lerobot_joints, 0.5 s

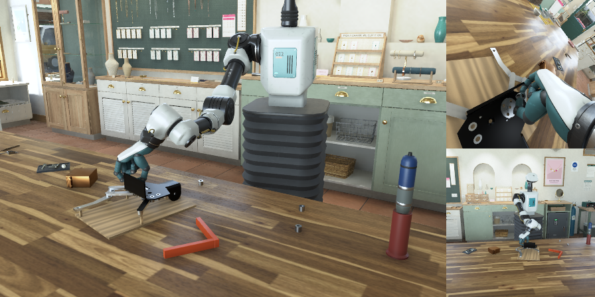R joints 51 1 46 -36 -88 82, 622 -346 64, 0 0 -100, 12 -99 0, 4, tips 18 33 106, 18 59 108, 6 44 65, -10 42 57, -21 41 52. Torso joints 308. Base. Camera 1565 247 474, -91 -30 -27, -31 95 0
{"j1.pos": 51.4, "j2.pos": 1.1, "j3.pos": 45.7, "j4.pos": -36.1, "j5.pos": -88.1, "j6.pos": 81.7, "grip.pos": 4, "thumb_x.pos": 17.8, "thumb_y.pos": 32.5, "thumb_z.pos": 106.5, "index_x.pos": 18.4, "index_y.pos": 59.1, "index_z.pos": 107.8, "middle_x.pos": 6.4, "middle_y.pos": 44.3, "middle_z.pos": 64.7, "ring_x.pos": -9.6, "ring_y.pos": 41.9, "ring_z.pos": 57.5, "little_x.pos": -21.4, "little_y.pos": 41.3, "little_z.pos": 52.3, "t1.pos": 308.0, "forward.pos": 0.0, "left.pos": 0.0, "turn_left.pos": 0.0}

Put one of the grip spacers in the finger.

{"j1.pos": 51.1, "j2.pos": 1.3, "j3.pos": 44.9, "j4.pos": -35.8, "j5.pos": -86.8, "j6.pos": 81.9, "grip.pos": 0, "thumb_x.pos": 17.7, "thumb_y.pos": 34.5, "thumb_z.pos": 104.9, "index_x.pos": 19.3, "index_y.pos": 54.2, "index_z.pos": 105.0, "middle_x.pos": 6.4, "middle_y.pos": 43.9, "middle_z.pos": 64.7, "ring_x.pos": -9.7, "ring_y.pos": 42.0, "ring_z.pos": 57.3, "little_x.pos": -21.3, "little_y.pos": 40.5, "little_z.pos": 52.4, "t1.pos": 308.0, "forward.pos": 0.0, "left.pos": 0.1, "turn_left.pos": 0.0}
